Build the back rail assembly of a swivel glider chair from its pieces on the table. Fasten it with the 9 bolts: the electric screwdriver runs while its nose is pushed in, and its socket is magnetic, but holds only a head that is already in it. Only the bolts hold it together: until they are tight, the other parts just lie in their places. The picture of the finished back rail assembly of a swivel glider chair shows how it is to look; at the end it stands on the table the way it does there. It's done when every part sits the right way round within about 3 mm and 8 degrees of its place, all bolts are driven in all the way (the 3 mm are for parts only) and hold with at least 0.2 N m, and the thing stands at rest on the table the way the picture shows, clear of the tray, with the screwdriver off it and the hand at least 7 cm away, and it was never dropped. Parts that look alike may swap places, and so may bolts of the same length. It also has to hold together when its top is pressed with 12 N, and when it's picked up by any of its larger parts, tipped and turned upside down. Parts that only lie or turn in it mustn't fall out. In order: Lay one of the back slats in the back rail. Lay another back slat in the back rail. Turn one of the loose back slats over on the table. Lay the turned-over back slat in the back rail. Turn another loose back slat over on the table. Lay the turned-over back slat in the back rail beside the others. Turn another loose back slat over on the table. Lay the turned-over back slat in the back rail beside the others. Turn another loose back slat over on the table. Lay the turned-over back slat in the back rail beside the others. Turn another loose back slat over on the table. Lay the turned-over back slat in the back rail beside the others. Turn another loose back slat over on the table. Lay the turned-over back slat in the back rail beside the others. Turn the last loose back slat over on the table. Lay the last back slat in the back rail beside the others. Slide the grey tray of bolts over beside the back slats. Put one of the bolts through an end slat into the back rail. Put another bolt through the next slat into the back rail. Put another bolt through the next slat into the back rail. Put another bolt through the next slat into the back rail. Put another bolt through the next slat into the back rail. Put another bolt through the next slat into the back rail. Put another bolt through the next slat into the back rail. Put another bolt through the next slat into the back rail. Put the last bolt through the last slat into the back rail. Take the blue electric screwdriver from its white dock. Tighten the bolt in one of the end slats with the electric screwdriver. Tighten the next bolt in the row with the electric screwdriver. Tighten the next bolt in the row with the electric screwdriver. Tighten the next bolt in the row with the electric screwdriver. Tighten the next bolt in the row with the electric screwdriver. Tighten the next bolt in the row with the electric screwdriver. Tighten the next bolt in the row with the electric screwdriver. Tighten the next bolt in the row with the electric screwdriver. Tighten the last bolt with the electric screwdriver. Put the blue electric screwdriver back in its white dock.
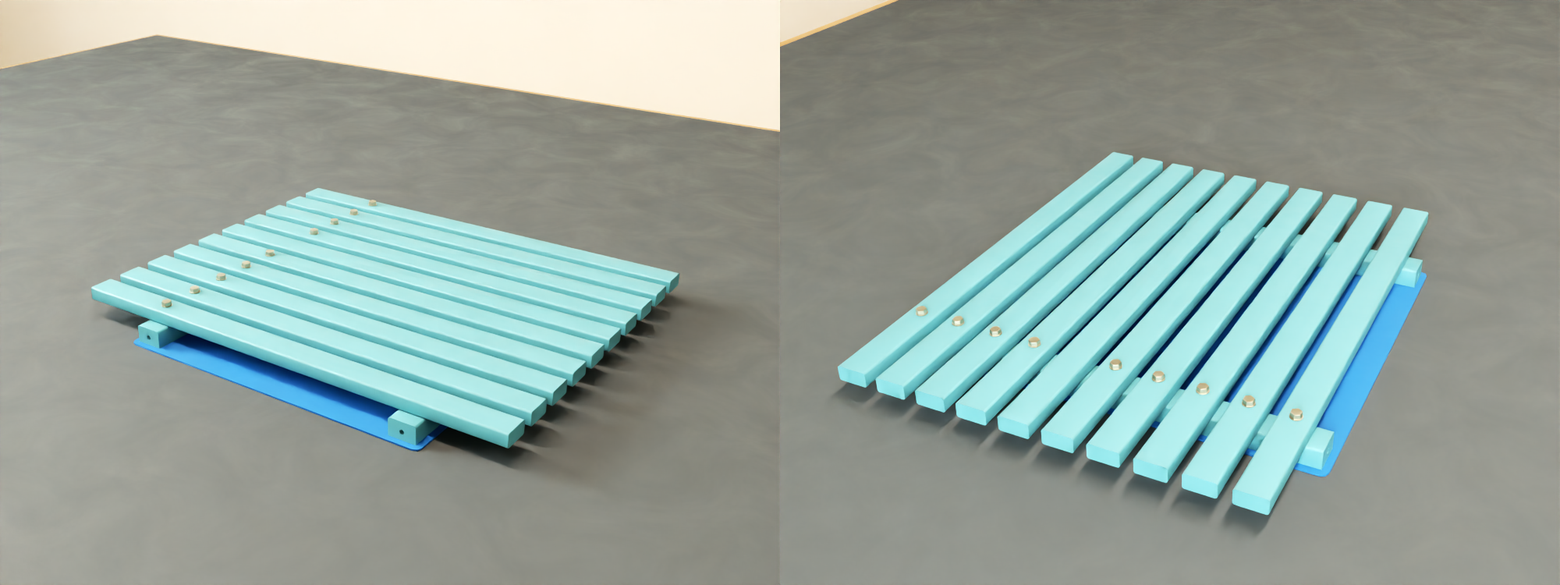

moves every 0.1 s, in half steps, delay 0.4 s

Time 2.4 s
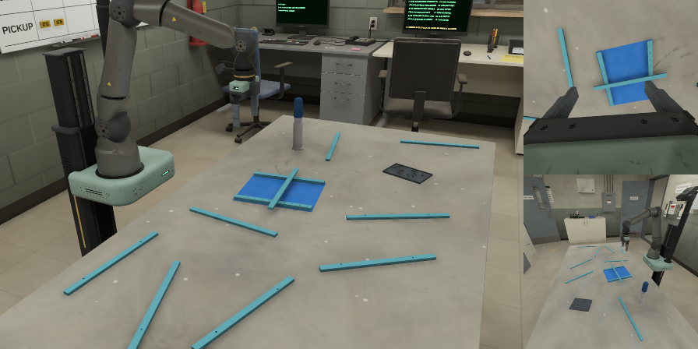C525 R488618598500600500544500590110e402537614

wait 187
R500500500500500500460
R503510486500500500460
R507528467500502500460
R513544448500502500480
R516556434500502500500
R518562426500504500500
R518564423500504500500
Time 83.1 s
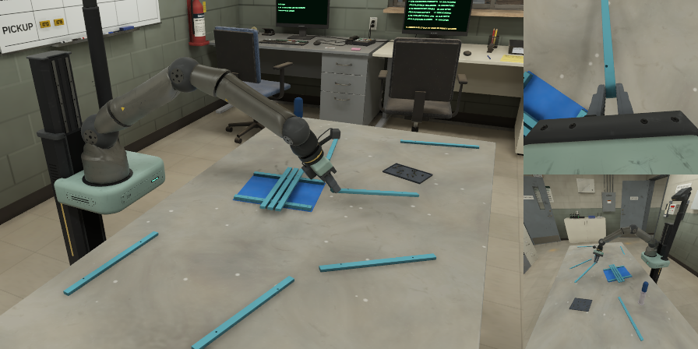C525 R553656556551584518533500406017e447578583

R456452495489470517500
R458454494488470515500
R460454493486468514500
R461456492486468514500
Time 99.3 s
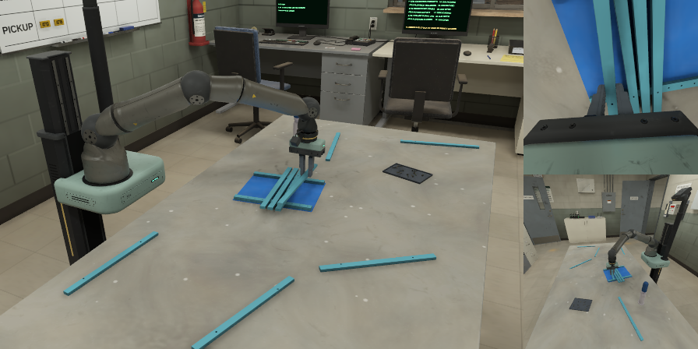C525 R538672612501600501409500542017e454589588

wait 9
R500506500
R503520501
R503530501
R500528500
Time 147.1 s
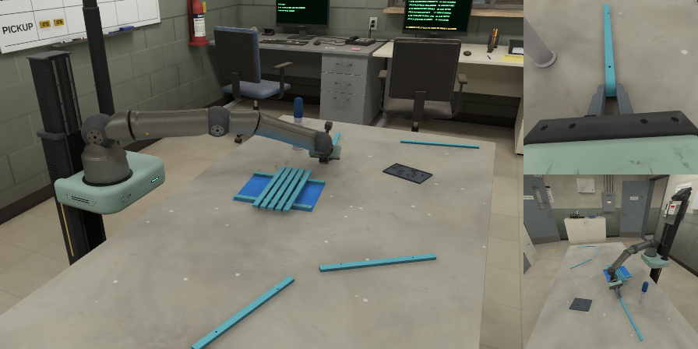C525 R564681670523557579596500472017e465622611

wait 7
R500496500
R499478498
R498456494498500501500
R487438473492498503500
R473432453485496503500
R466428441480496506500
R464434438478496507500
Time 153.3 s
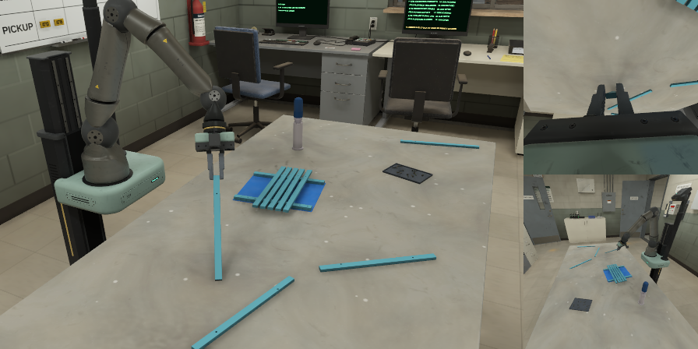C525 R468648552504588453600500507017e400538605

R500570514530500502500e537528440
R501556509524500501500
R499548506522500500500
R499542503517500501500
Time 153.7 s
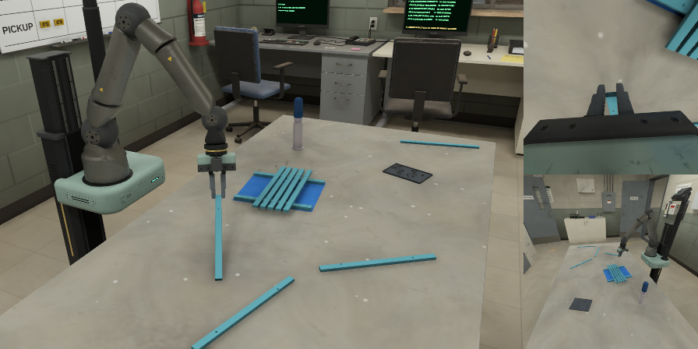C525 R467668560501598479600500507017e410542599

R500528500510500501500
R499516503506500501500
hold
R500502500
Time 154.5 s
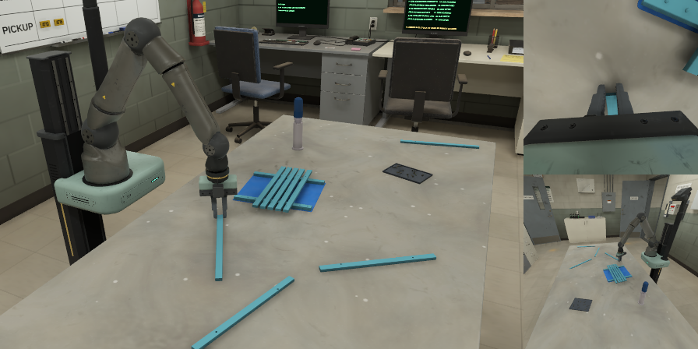C525 R467683562500600500600500507017e419551583

hold
hold
R500500500500500500533
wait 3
R501490497
R499470496
R501458476
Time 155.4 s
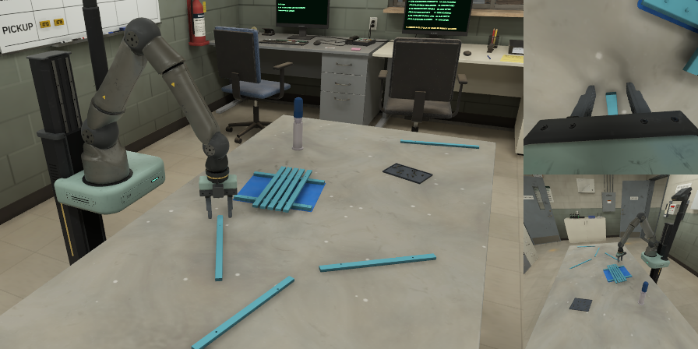C525 R467683562500600500600500507050e419551583

R504460445
R505466420
R505470413
R505476420
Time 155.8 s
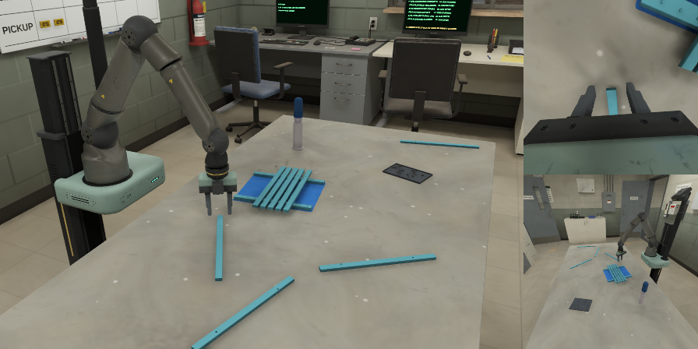C525 R467679561500600500600500507050e417549584

R504484437
R502490463
R500496486
hold
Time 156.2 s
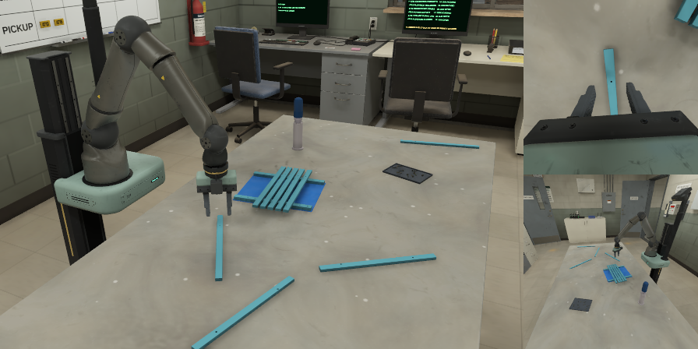C525 R468671544500600500600500507050e414549579

hold
R501500502
hold
hold
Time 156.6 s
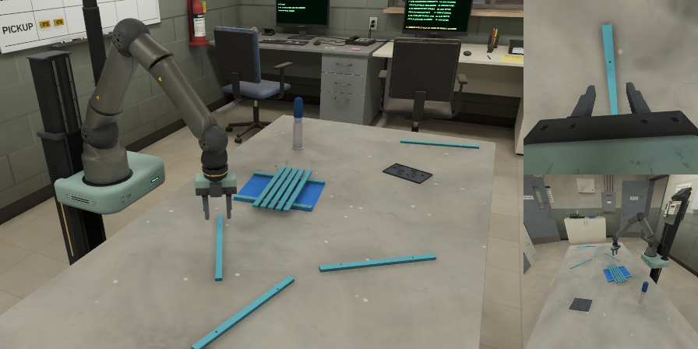C525 R469670537500600500600500507050e414550575

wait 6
R500508500
R501524504
R502538506
R500544507
R501544504499502498500
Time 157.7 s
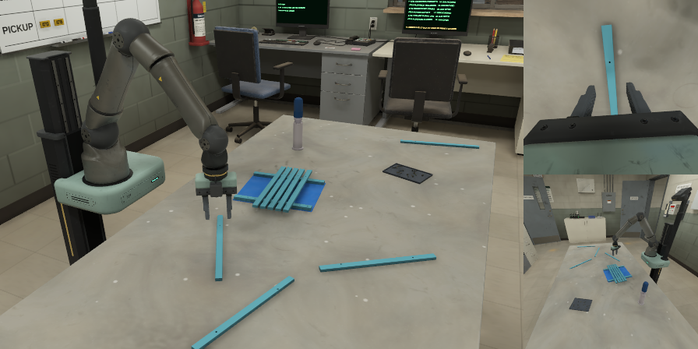C525 R469670537500600500600500507050e414550576

R499534503
R498524501
R500514500
R502506499
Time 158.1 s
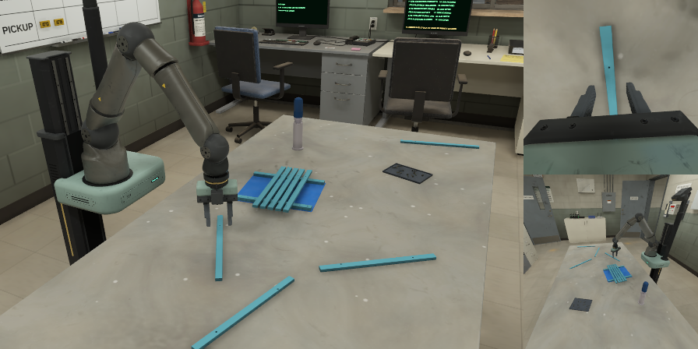C525 R469677538500600500600500507050e417553574

hold
R500500500500500500461
hold
hold
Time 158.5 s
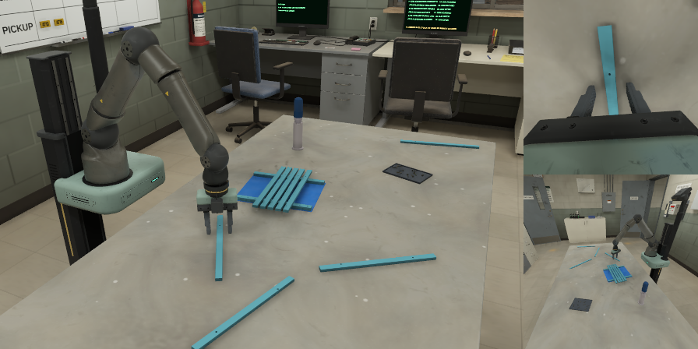C525 R469683538500600500600500506050e420555572

hold
hold
hold
hold
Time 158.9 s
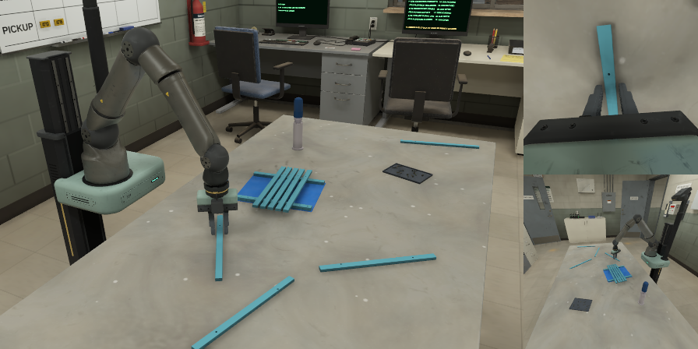C525 R469683538500600500600500506017e420555572

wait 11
R501492502
R499472503
R506456516
R518452546500504500500
R529460572500508500500
R534472588501510502500
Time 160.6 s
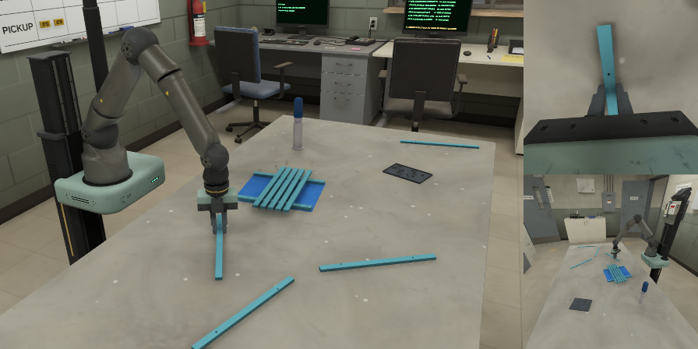C525 R469682539500600500600500506017e420555572

R536482591501510502500e505490540
R538488593500510500500
R538492593502510499500
R538496593502510499500
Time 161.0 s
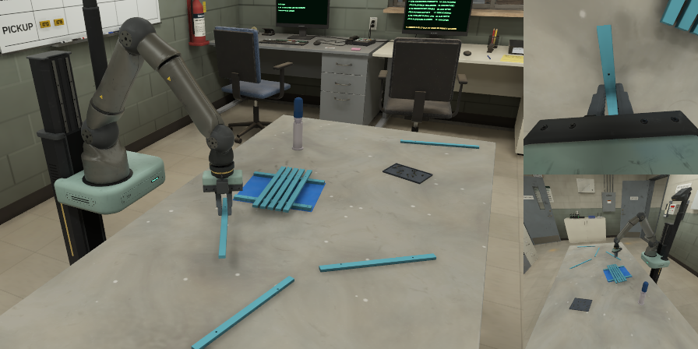C525 R473672550501600500600499502017e417550580

R536498594500510500500
R537500595500510500500
R539502594502508499500
R538502593502508499500
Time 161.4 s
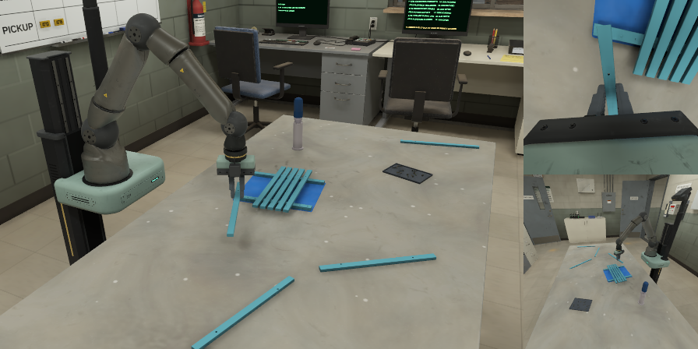C525 R482670571500600501600500494017e419548590

R538502593500510500500
R538504593500510500500
R538506593502510499500
R536508591502510499500
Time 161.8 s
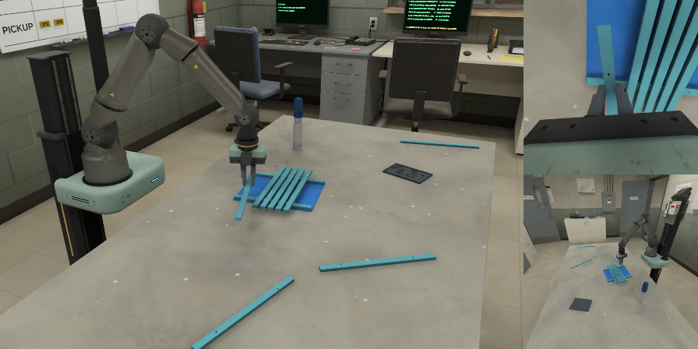C525 R490670592500600501599500487017e423550599

R534510581500508500500
R525510563500506500500
R515508541500504500500
R508502519
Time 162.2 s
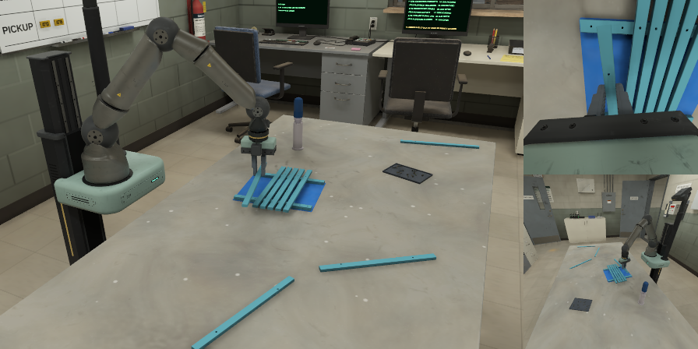C525 R498671613500600502598500479017e428553609

hold
hold
hold
hold
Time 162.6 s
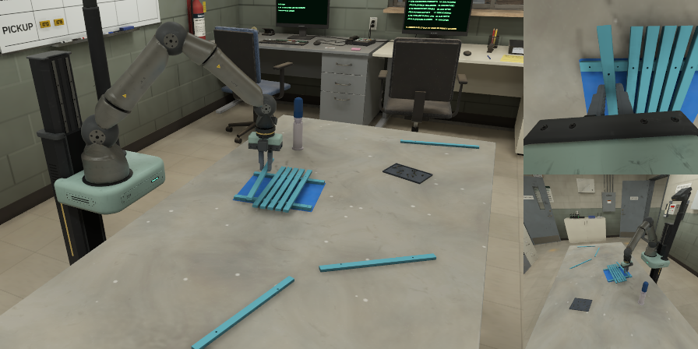C525 R503673626500600502597500475017e433557616

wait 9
R499504498
R496516498
R496526498
R497528499
R500522500499502498500
R500516500
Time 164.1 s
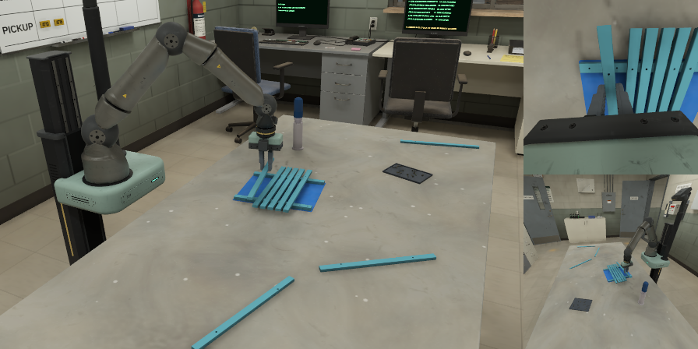C525 R503673626500600502597500475017e433558616

R500510500500500500500
hold
hold
hold
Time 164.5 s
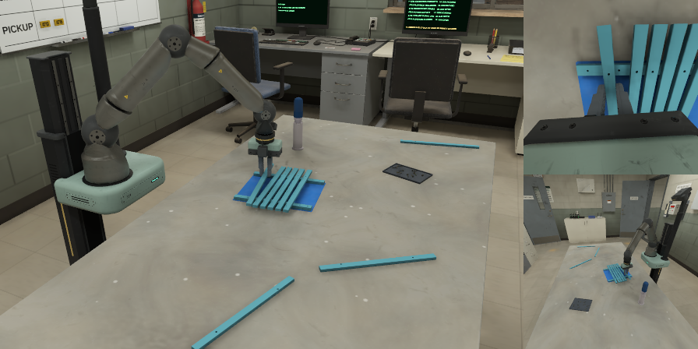C525 R503679625501600502597500474017e435560617

hold
hold
hold
hold
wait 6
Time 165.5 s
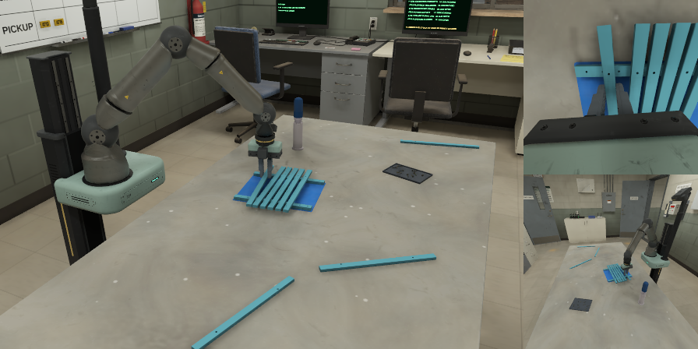C525 R503680625501600501597500474017e436560617

R500502500500500500514
R500502500500500500508
hold
R500492500
R498478501
R506476498498504494500
R518484495493508483540
R518492495493506483540
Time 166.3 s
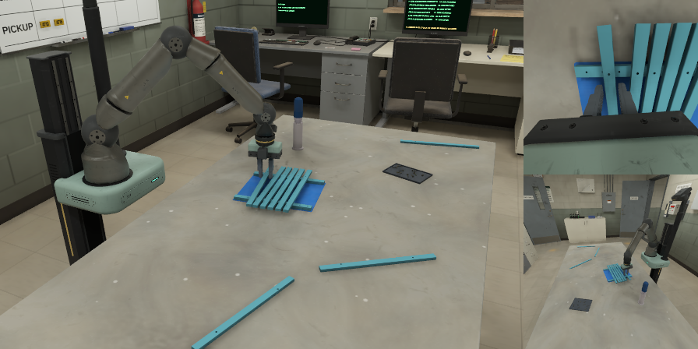C525 R503680625501600501597500475025e436560617

R508496497497502492540
R503500498501500497515
Re501498490
hold
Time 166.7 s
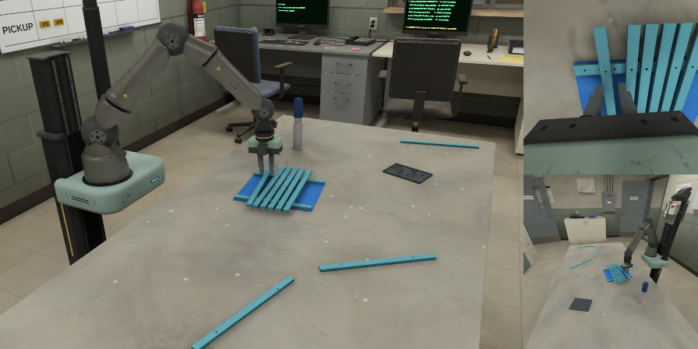C525 R505676625507600499596493472030e433558618

hold
R508502497496504493500
R522504493492508484500
R521508496494506484500
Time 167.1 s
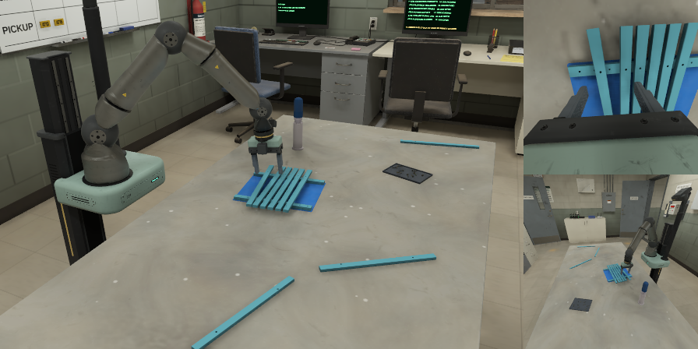C525 R506676625511599498595489471076e432557618

R509512496497502492500
R501510497
hold
hold
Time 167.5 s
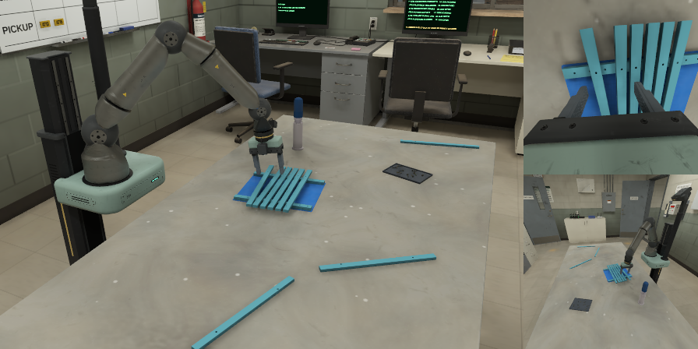C525 R508676624516599495593483468076e432557621

hold
hold
hold
hold
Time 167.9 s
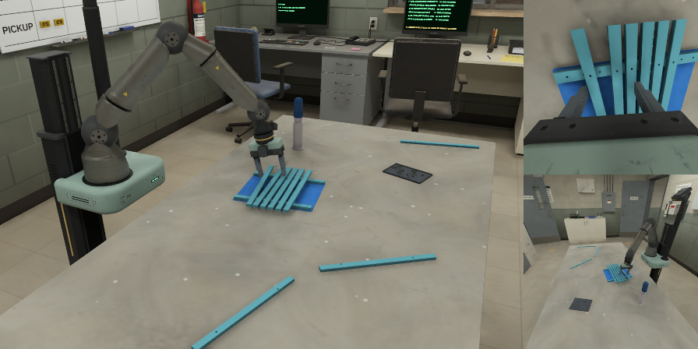C525 R509678623520598494592479468076e432558622

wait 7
R500500500500500500485
hold
hold
hold
R500500500500500500492
hold
R500500500500500500495
hold
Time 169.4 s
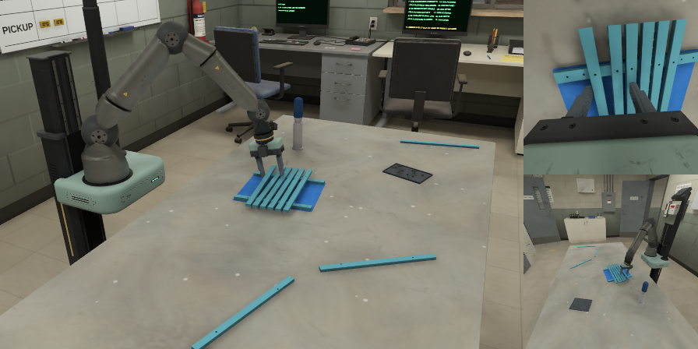C525 R509678623520598494592479468061e432558622

R500502500500500500497
hold
R500500500
hold
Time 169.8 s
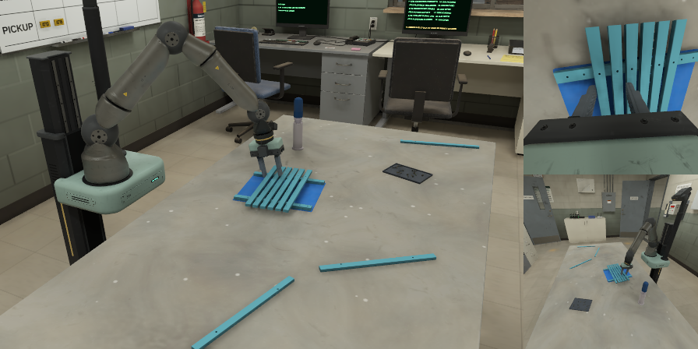C525 R509678623520598494592479468048e432558622

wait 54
R500498500500500500505
R496484501
R492466498502502499500
R497464471506508498500
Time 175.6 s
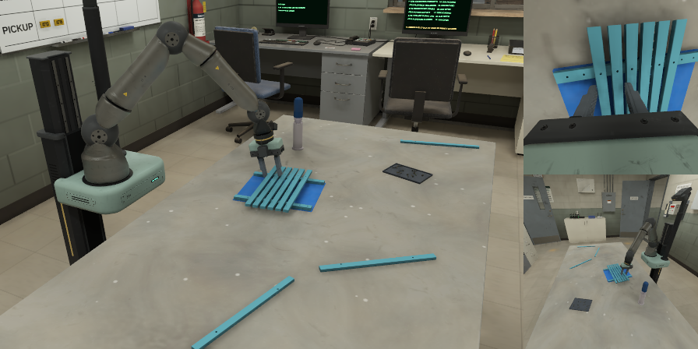C525 R509678623520598494592479468045e432558622

R508474437512516499500
R517482414516520499500
R518486409517522496500
R520490407517522496500
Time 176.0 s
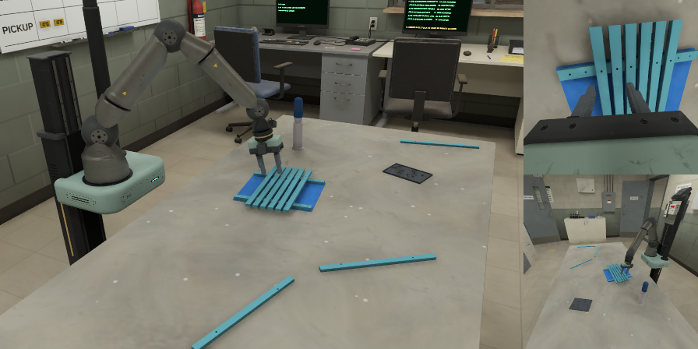C525 R508674623520598494592479467050e430555621

R521494409517522496500
R522496406516522494500
R522496406514522493500
R523496405514520493500
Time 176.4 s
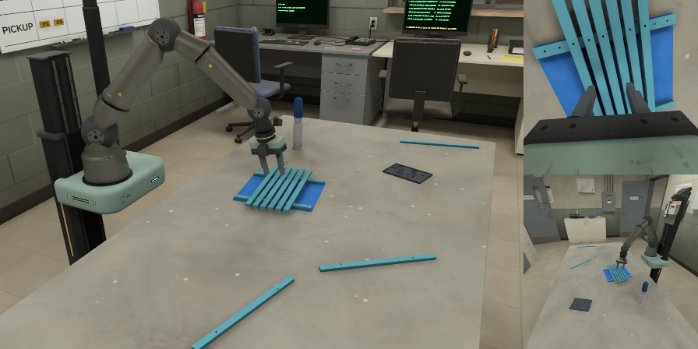C525 R511669606521598501586482452050e429554609

R523498408516520492500
R520498407516522492500
R521500409513520491500
R523500408512520489500
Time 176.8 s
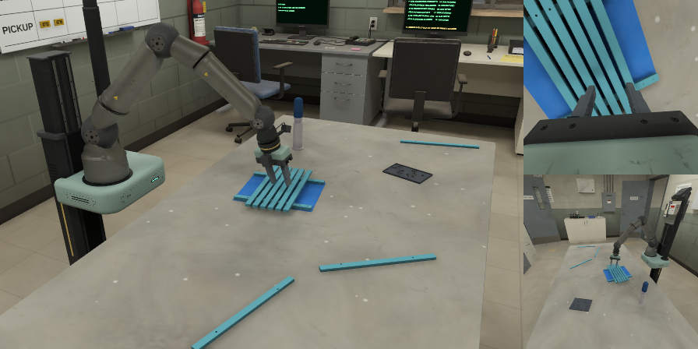C525 R516668585526596509576485436050e431556594

R525498407514520488500e496530433
R523498405514522488500
R523498405512522489500
R525498407511520488500
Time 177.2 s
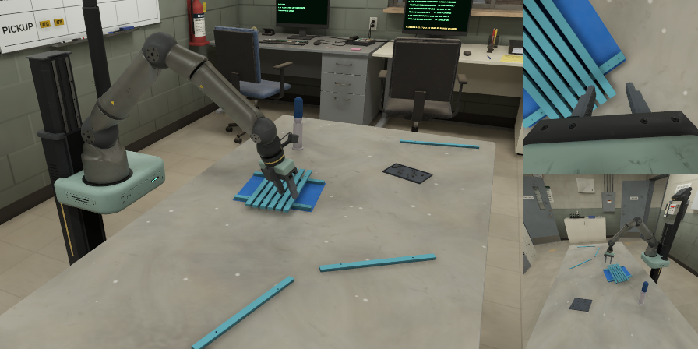C525 R521668565534593515564489424050e431561580

R525502407510520486500
R525502404510520486500
R525502404510520486500
R523506405510520486500
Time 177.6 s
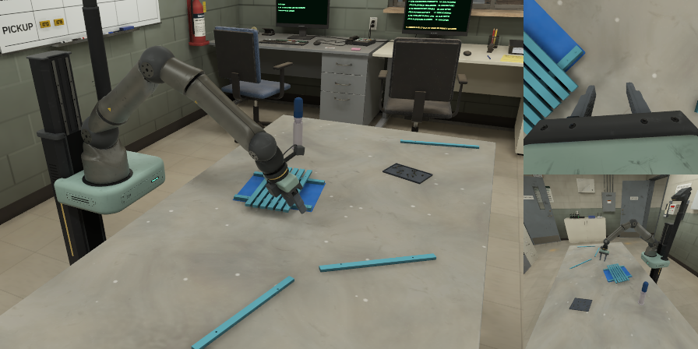C525 R527667543544588518549493413050e431568567

R522506406509520484500
R523508408506520484500
R522508411506518484500
R518508426506514487500
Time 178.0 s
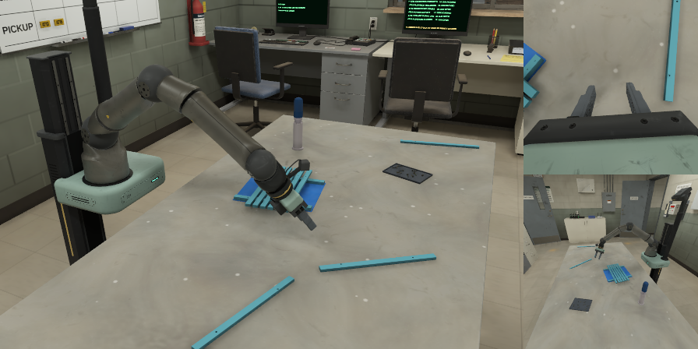C525 R532667522555581518535496406050e431579555

R511506445503512491500
R509502470501508494500
R502502489
hold
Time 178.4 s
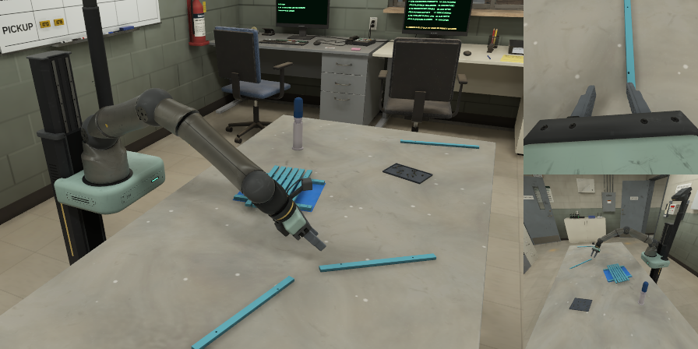C525 R537669501566574514521499402050e432592545

hold
R501500502
hold
hold
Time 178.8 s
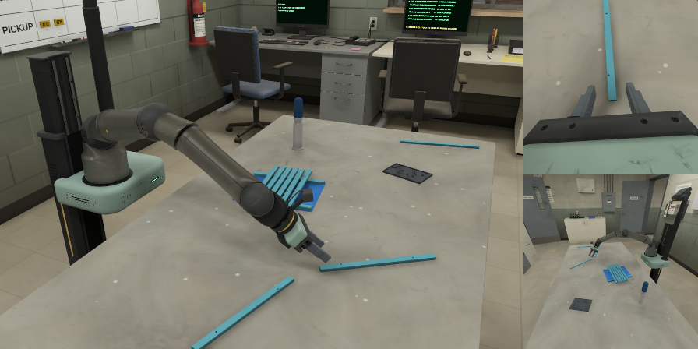C525 R539670493570570511515500401050e432599542

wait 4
R502508499
R503522501
R503534501
R503538501
